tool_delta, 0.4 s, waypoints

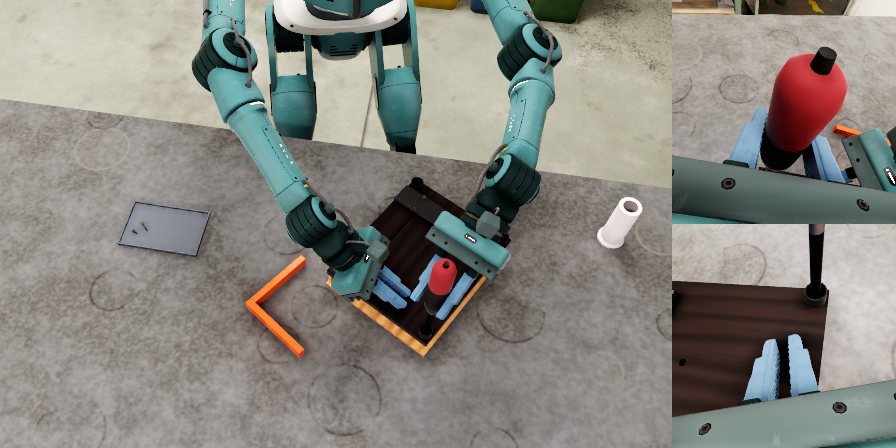R 109 1004 504, 68 69 -25, -34 0 -94, 11. L 140 884 434, -55 50 -67, -78 -1 63, 34. Base. Camera 1830, 0 84 54, 100 0 0

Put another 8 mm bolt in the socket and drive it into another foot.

R495500504500499500500 L494499504500499500476 B500500500
